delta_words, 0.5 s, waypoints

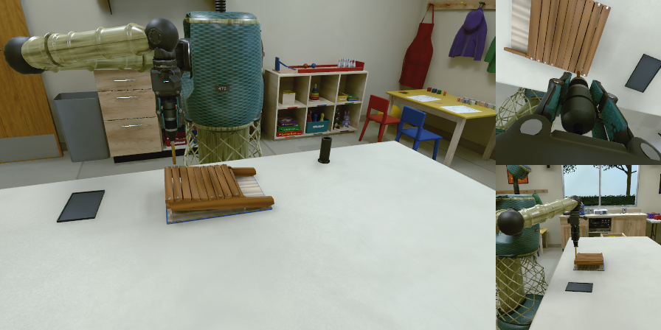R -227 284 865, 0 100 0, -97 0 -26, 35. Base. Camera 517, 1 45 89, 100 -2 0

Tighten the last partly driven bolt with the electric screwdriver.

R right 18 up 8 near 88 tipaway 0 close 10 B500500500
